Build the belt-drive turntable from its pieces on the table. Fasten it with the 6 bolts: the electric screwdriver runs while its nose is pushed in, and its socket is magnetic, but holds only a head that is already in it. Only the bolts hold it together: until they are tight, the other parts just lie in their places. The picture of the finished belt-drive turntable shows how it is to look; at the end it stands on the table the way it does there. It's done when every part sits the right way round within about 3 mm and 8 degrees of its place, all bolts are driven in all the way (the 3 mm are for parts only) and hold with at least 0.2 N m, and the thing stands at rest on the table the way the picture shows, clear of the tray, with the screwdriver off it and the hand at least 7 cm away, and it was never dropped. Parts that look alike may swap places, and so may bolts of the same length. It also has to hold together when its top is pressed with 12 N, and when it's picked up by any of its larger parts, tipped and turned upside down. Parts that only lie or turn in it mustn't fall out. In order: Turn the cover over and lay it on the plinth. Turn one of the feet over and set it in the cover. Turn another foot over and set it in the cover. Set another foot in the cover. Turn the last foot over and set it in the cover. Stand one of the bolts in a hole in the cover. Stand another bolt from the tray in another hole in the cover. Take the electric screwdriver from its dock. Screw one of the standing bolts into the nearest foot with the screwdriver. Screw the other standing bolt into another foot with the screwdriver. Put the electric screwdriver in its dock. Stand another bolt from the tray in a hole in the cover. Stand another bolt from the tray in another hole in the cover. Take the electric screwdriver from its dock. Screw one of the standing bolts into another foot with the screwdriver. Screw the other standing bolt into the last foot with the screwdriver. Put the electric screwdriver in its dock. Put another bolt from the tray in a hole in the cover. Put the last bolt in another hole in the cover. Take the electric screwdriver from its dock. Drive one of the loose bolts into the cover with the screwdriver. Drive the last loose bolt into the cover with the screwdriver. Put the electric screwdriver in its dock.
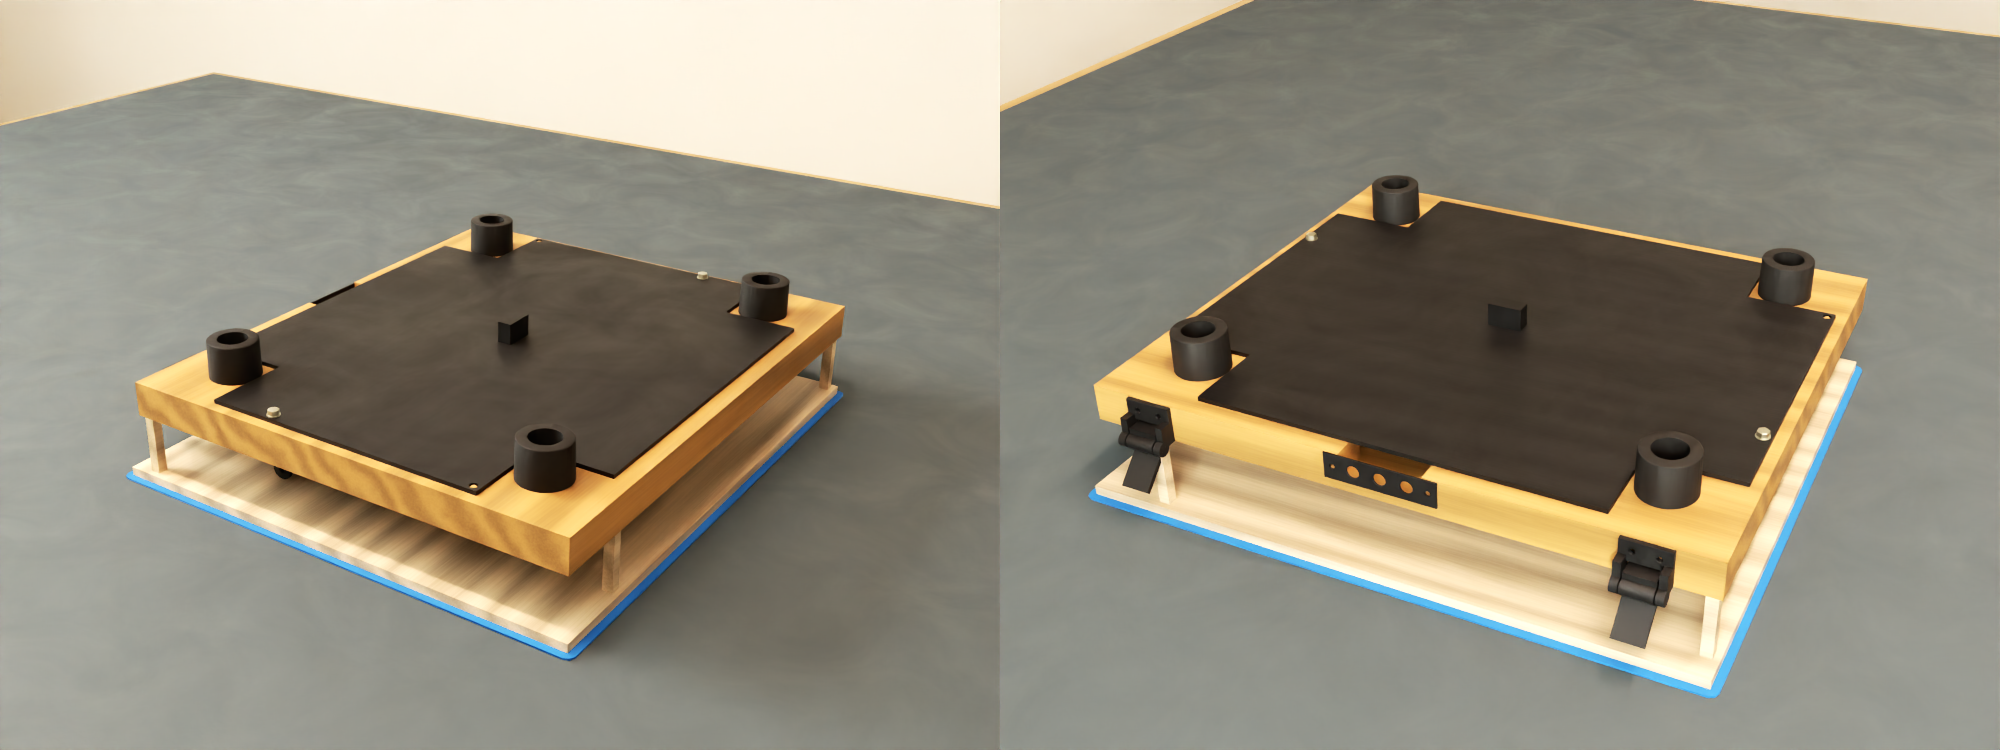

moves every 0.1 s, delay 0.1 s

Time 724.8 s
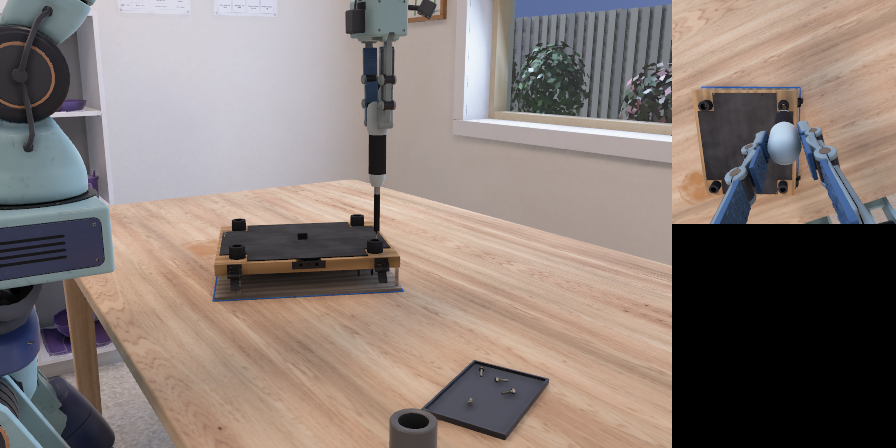C513 R518517523500600499539499408036e452424469

R497503499
R498504500
R499505500
R499505500
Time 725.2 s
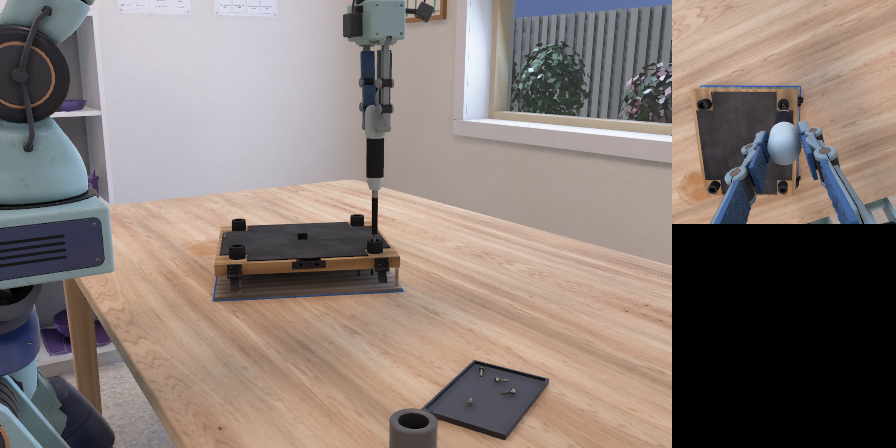C513 R517519522500600499539499408036e452424468

R499503500
R499502500
R500501500
R500500500
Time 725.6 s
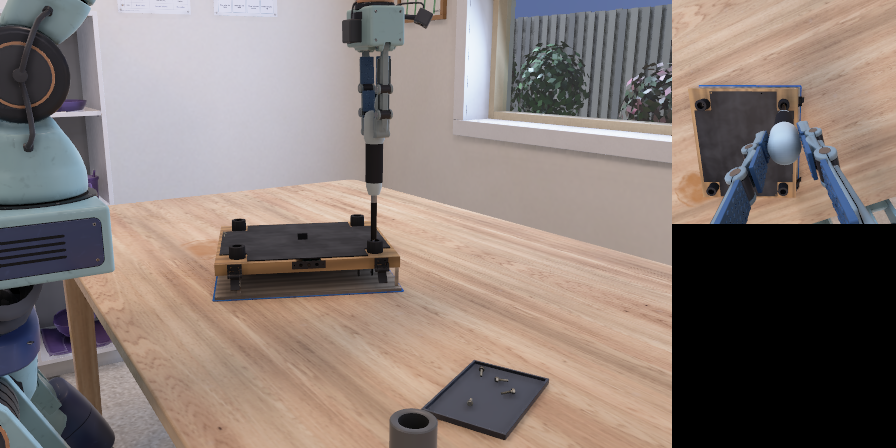C513 R517521522500600499539499408036e452424469

R500500500
hold
R500500500
hold
R500499500
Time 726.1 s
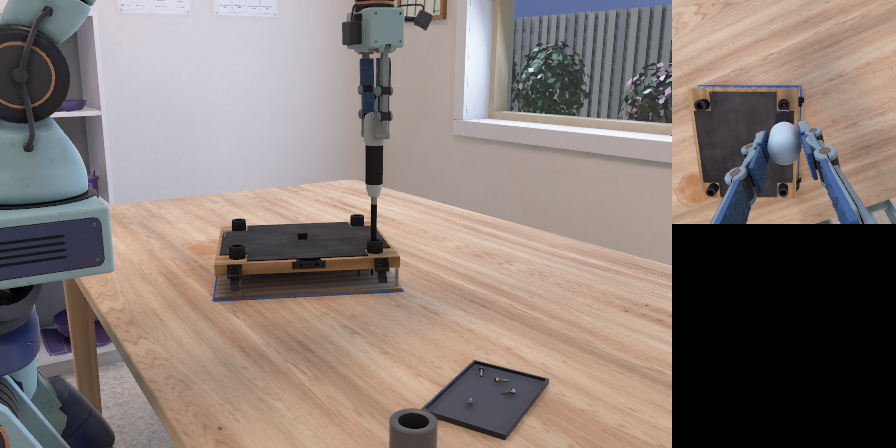C513 R517521522500600499539499408036e452424469

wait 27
R501500499
R502500499
R502500500
hold
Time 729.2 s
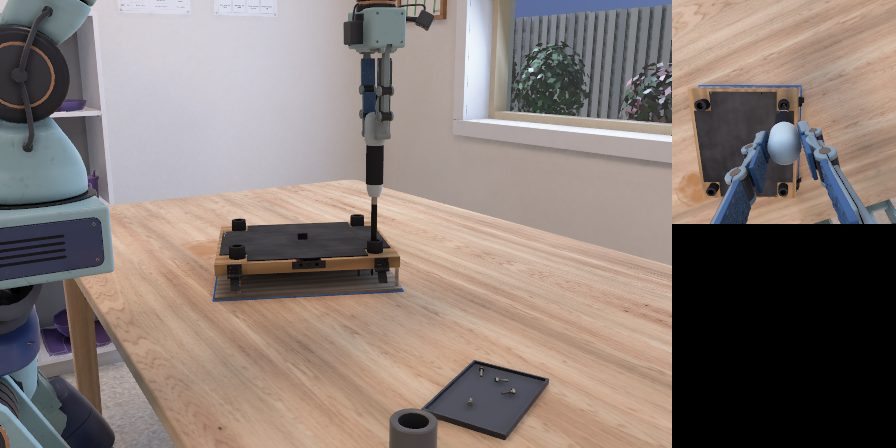C513 R518521522500600499539500408036e453425469

R499500500
R499500499
R500500498
R502501498
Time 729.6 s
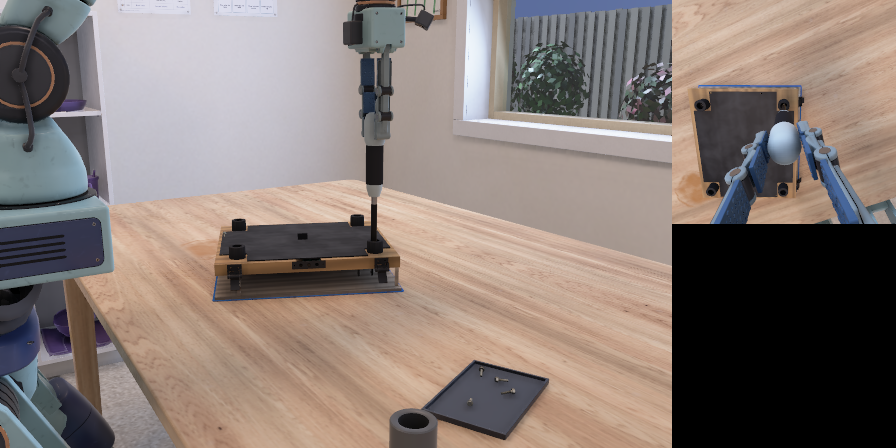C513 R517521522500600500539500408036e453425469

R503500499
R502501500
R501501501
R500501501
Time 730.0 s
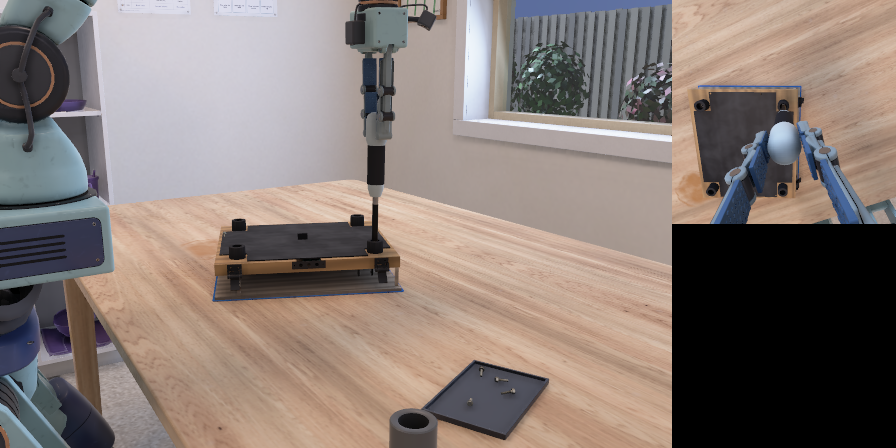C513 R518521522499600500539500408036e453425469

hold
R500501500
hold
hold
hold
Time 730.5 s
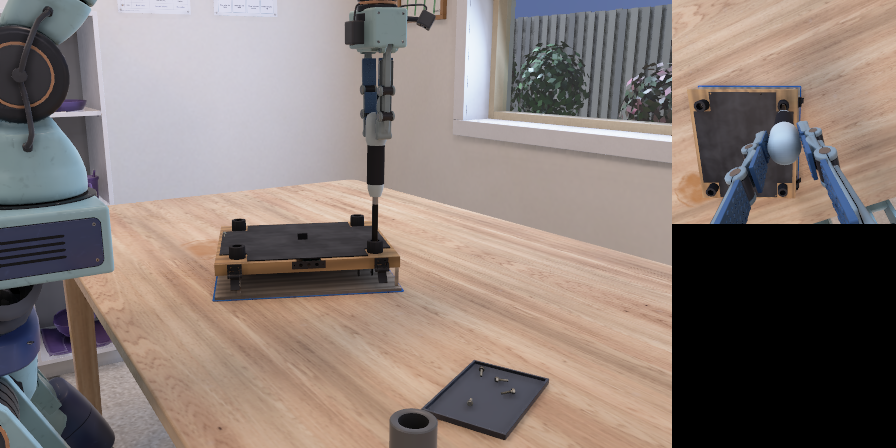C513 R518521522500600499539499408036e453425469

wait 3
R500502500
hold
R500502500
R500503500
hold
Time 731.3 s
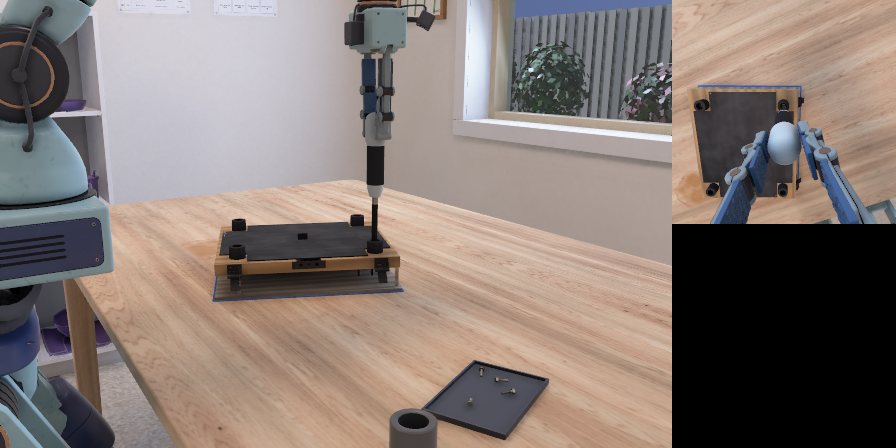C513 R518522522500600499539500408036e453425469

R501503499
R501504500
R500499500500500500500
R500498500
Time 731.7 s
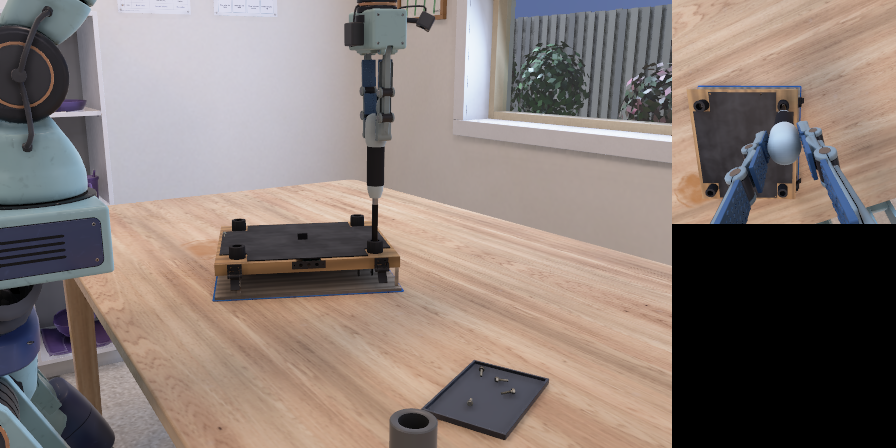C513 R518522522500600499539500408036e453425469

hold
hold
hold
hold
hold
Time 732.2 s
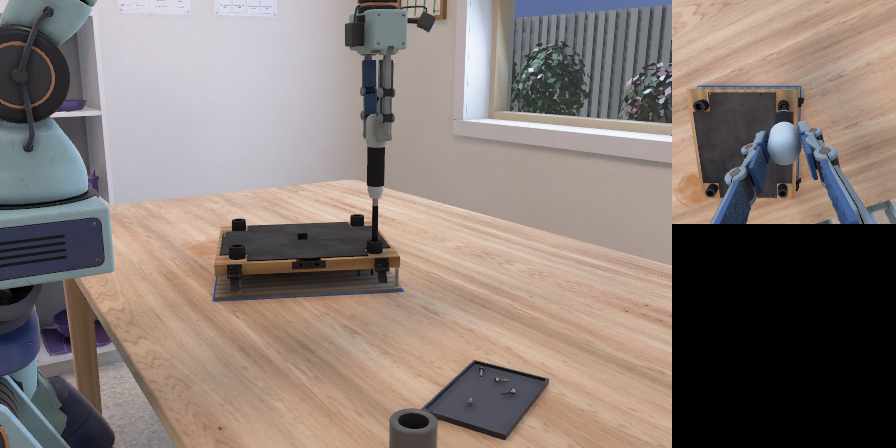C513 R518522522500600499539500408036e453425469

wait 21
R499499499
R499500499
R498500500
hold
hold
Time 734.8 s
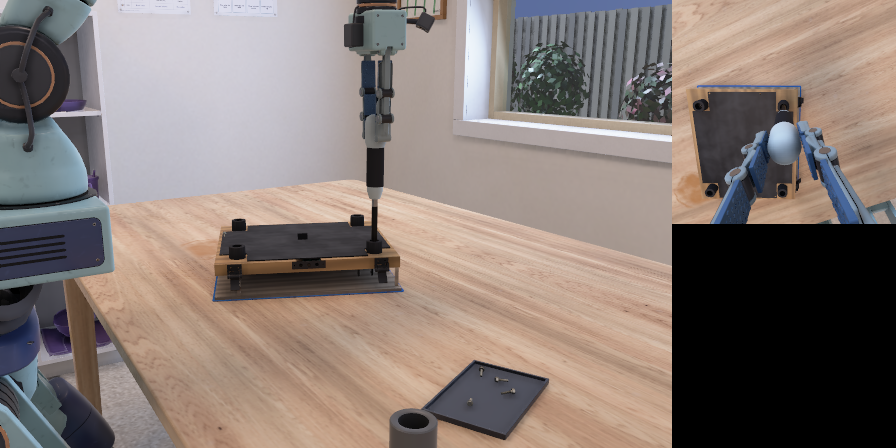C513 R518522522500600499539500408036e453425469

R502499500
hold
R502499499
R500499499
